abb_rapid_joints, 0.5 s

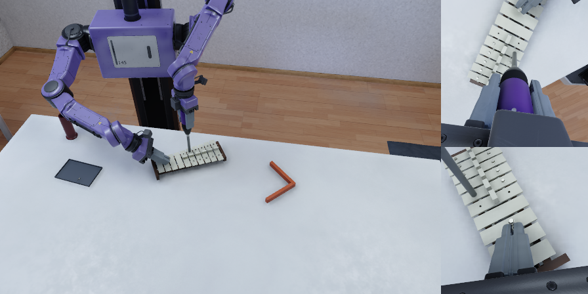R joints 74 10 99 66 90 60 -63, 566 143 48, 1 75 -66, 100 0 1, 2. L joints 154 25 22 99 -12 -78 -7, 507 229 186, 2 -2 -100, -82 -57 0, 37. Torso joints 620. Base. Camera 1466 341 1040, -70 1 -72, 2 100 -1
T_ROB_R: MoveAbsJ [74.2,10.3,98.7,66.4,90.4,59.9,-63.3], vmax, fine, tool0;
T_ROB_R: g_MoveTo 1.6;
T_ROB_L: MoveAbsJ [153.7,25.2,22.4,99.2,-12.0,-77.6,-7.1], vmax, fine, tool0;
T_ROB_L: g_MoveTo 37.0;
Set_torso [619.8];
Set_base [0.0,0.0,0.0];

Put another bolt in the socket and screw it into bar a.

T_ROB_R: MoveAbsJ [74.2,10.2,98.4,66.2,90.3,60.0,-63.4], vmax, fine, tool0;
T_ROB_R: g_MoveTo 0.0;
T_ROB_L: MoveAbsJ [154.4,24.7,22.8,97.9,-10.3,-79.6,-6.6], vmax, fine, tool0;
T_ROB_L: g_MoveTo 27.0;
